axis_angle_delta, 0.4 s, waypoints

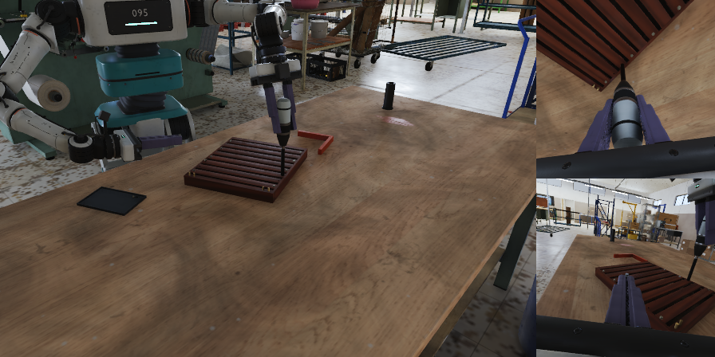R 439 -12 100, 0 99 -10, 100 0 0, 2. L 677 211 177, 34 0 -94, 0 100 0, 37. Base. Camera 1524 -322 559, -77 44 -47, 49 87 0

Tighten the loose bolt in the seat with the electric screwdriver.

right position: 0.0 0.2 0.0; rotation: -0.83 0.55 -0.10 0.2; gripper: 0.0
left position: 0.0 0.0 -0.5; rotation: -0.82 0.47 -0.32 0.2; gripper: 0.0
base: 0.0 0.0 0.0
